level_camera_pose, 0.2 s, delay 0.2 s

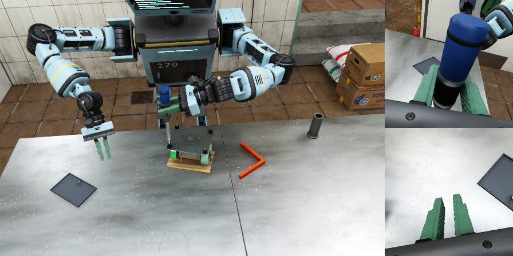R -347 843 777, 21 79 -57, -93 -1 -36, 14. L -121 646 807, -96 25 -10, -10 0 99, 31. Base. Camera 948, -2 67 74, 100 3 0
R413711444521579443407499464014 L470662452404525490490500599031 B500500500

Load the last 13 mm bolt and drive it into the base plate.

R402714439507591459401500483014 L470661452404525490490500599000
